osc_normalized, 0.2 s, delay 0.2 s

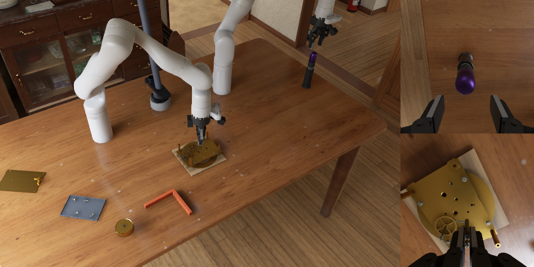R 419 -28 122, 0 -1 -100, 88 -48 0, 5. L 270 728 257, -1 -1 -100, -1 -100 1, 55. Camera 1343 -610 1194, -61 39 -69, 53 85 0

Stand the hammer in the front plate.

[-0.002, -0.001, -0.016, 0.000, 0.000, 0.000, 1.00, 0.000, 0.000, 0.000, 0.000, 0.000, 0.000, -0.30]
